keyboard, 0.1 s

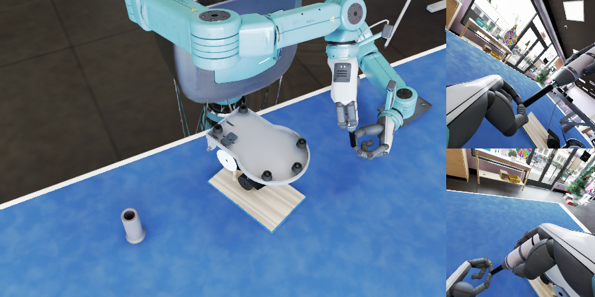R 288 717 679, 32 95 7, -30 17 -94, 27, tips 7 28 124, 25 68 125, 7 71 125. L 323 860 695, -97 12 -23, -24 -4 97, 0, tips 17 -41 106, 19 -54 108, 7 -45 63. Base. Camera 980, 0 78 63, 100 0 0

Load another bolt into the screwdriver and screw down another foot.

R> x15 L> d1 f1
